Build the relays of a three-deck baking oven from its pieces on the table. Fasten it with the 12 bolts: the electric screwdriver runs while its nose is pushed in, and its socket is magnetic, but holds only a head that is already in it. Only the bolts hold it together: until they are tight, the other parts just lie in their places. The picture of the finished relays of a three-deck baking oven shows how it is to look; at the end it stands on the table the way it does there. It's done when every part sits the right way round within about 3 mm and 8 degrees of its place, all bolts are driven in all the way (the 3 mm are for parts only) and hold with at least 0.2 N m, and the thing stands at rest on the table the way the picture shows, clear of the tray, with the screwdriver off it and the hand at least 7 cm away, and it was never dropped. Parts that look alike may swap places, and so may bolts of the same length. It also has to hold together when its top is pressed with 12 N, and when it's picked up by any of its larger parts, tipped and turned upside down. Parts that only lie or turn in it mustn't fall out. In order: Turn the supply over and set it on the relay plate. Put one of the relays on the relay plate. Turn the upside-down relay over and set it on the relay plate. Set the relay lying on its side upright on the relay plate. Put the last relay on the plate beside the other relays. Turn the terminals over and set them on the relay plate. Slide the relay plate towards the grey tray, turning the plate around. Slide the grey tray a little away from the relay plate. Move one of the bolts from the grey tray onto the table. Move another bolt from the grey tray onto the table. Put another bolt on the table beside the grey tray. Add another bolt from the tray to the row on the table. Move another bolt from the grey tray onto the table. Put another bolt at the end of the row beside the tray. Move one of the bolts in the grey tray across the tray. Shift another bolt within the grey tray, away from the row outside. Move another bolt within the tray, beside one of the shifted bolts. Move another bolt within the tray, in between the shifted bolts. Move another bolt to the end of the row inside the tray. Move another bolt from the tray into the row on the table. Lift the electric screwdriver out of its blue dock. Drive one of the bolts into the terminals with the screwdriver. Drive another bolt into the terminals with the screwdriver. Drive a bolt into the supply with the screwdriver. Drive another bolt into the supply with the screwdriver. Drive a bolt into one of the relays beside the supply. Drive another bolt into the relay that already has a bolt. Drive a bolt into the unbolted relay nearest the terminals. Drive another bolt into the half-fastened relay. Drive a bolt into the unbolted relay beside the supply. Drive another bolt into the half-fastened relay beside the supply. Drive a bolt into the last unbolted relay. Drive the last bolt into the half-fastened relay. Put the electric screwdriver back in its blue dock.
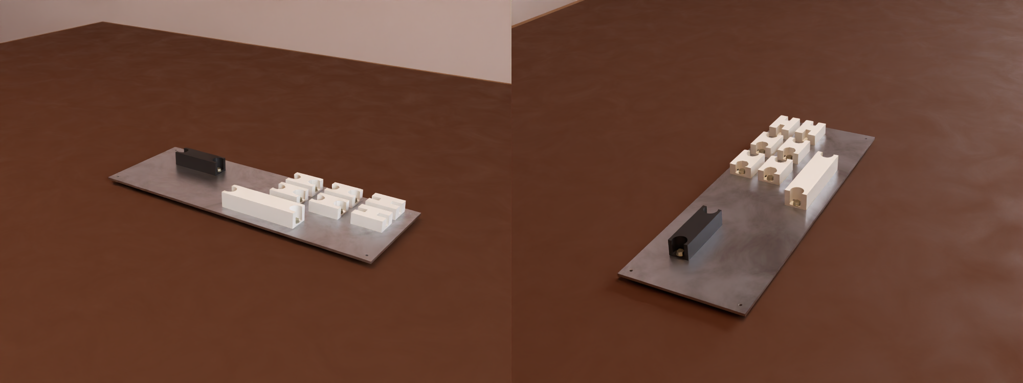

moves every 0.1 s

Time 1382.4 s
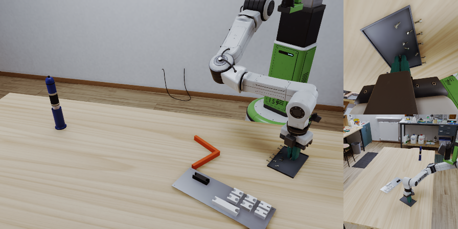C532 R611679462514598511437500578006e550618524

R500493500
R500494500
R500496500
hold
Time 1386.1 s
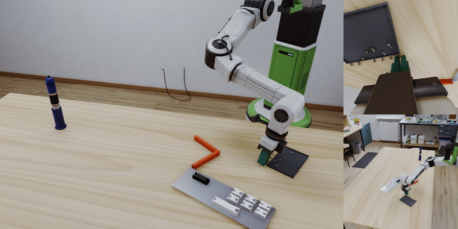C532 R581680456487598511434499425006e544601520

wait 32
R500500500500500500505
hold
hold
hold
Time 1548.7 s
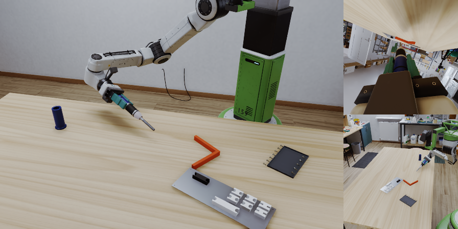C532 R457657515571531437545549575033e487629599

B475542500
B474545500
B473548500
B471549500
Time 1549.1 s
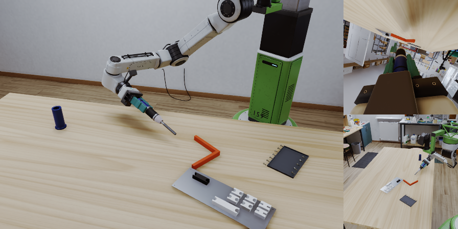C532 R479657507571531437545549575033e508629591

B470550501
B471550501
B472550500
B471549500
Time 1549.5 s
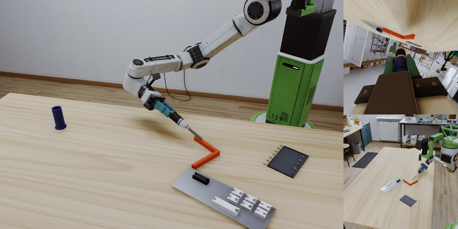C532 R503657499571531437545549575033e532629583

B472548500
B473546500
B475543500
B476540501
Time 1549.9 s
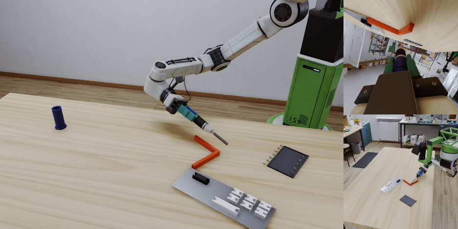C532 R526657492571531437545549575033e555629576

B478537501
B481534500
B483530500
B486525500
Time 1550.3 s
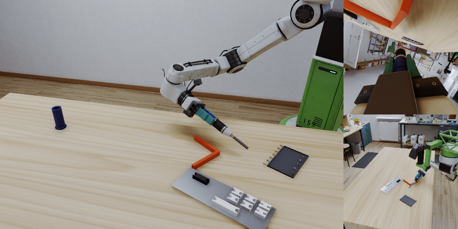C532 R542657486572531437545549575033e571629570

B488520500
B491514500
B494509500
hold
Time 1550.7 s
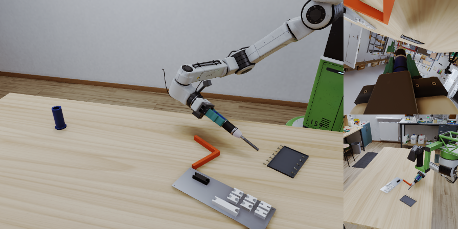C532 R550657484572531437545549575033e579629568

hold
hold
hold
hold
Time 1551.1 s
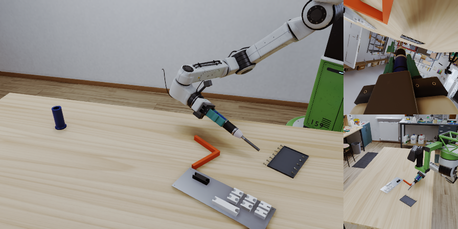C532 R550657484572531437545549575033e579629568

hold
hold
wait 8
R500500500
R501504499
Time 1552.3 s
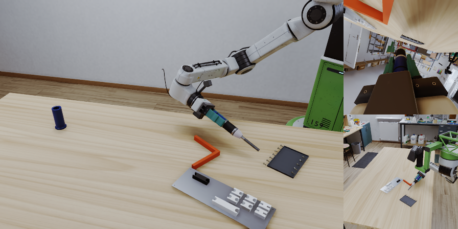C532 R550657484572531437545549575033e579629568

R502509498
R504515497
R504517497
R503516497
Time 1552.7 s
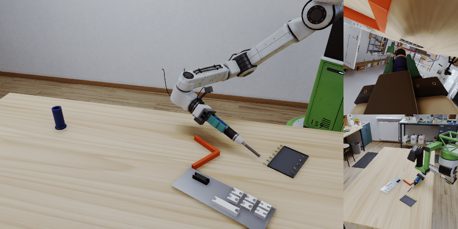C532 R551664483572531437545549575033e580631566

R502513498
R502509499
R502504499499500500500
hold
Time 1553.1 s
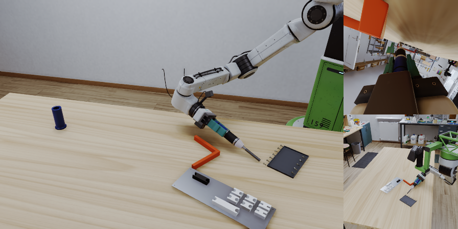C532 R552667482571531437545549575033e581632564

hold
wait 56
R501500499
R502501498
R504501497
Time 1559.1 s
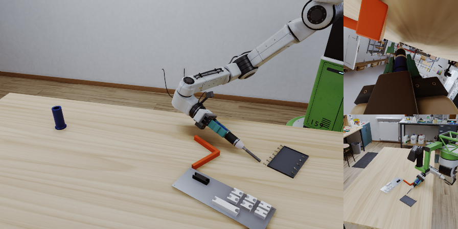C532 R552668481571531437545549575033e581633564

R504500497
R504500497
R503500497
R503500498
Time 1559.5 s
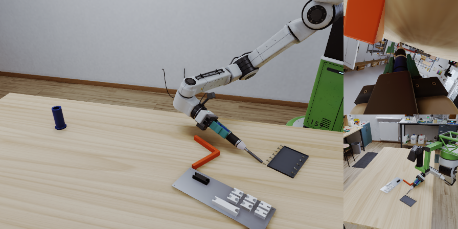C532 R554668480572530437545549575033e582634564

R503500498
R503500498
R503500498
R502500498
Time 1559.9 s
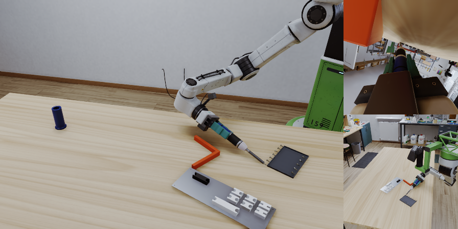C532 R555668479572530437545549574033e583634564

R502499498
R502499498
R502500498
R502500498
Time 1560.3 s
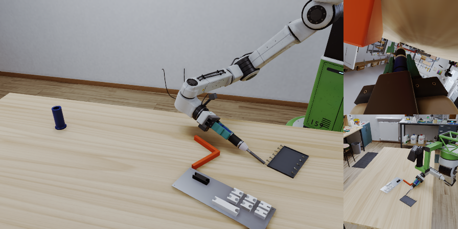C532 R555668479572530437545549574033e583634563

hold
hold
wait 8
R500499500
R500498501
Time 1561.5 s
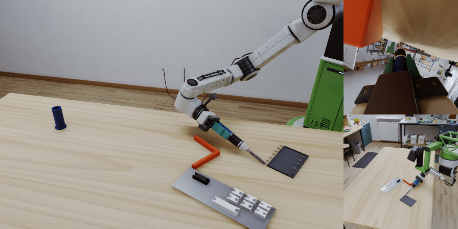C532 R555668479572530437545549575033e583635563

R499496502
R496494501
R493492498
R492493496
